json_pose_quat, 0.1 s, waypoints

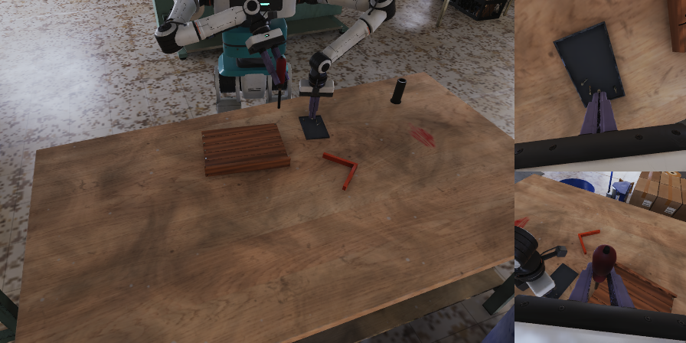R 467 61 1022, 61 35 -71, 50 -87 0, 29. L 364 218 787, -13 2 -99, -14 -99 -1, 2. Base. Camera 1593 -123 1693, -71 6 -70, 9 100 0
{"right": {"position": [0.467, 0.061, 1.022], "rotation": [0.099, -0.893, -0.237, -0.370], "gripper": 0.029}, "left": {"position": [0.364, 0.218, 0.787], "rotation": [0.008, -0.995, 0.072, 0.067], "gripper": 0.002}, "base": [0.000, 0.000, 0.000]}

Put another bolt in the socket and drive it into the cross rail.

{"right": {"position": [0.467, 0.061, 1.024], "rotation": [0.101, -0.892, -0.239, -0.371], "gripper": 0.001}, "left": {"position": [0.368, 0.214, 0.783], "rotation": [0.002, -0.997, 0.072, 0.015], "gripper": 0.000}}
